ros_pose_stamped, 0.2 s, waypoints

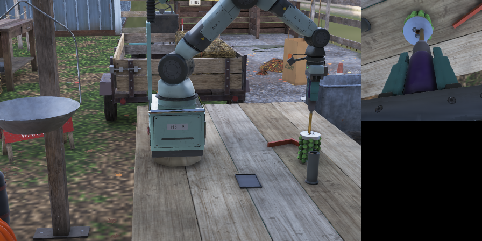R 517 -82 268, 0 0 -100, 12 99 0, 35. Camera -119 -1804 694, 7 96 -28, 100 -8 0
pose: {position: {x: 0.5169, y: -0.0818, z: 0.2677}, orientation: {x: 0.061, y: 0.998, z: 0.001, w: 0.000}}
gripper: {position: 0.0345}

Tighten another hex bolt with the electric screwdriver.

pose: {position: {x: 0.5156, y: -0.0813, z: 0.2597}, orientation: {x: 0.061, y: 0.998, z: 0.001, w: 0.001}}
gripper: {position: 0.0246}
